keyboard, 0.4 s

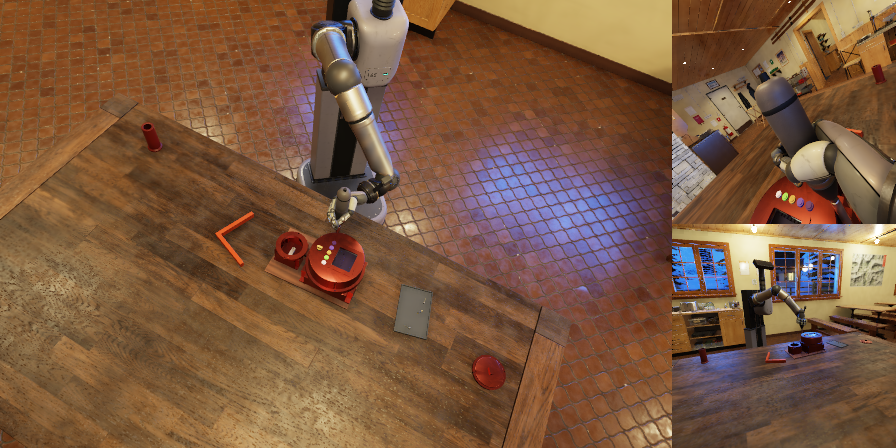R 100 949 577, -25 15 -96, -97 2 25, 0, tips 13 42 100, 18 45 104, 3 41 102, -10 43 102. Base. Camera 1168, 9 85 52, 100 -10 0

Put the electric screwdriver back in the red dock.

> r17 w4
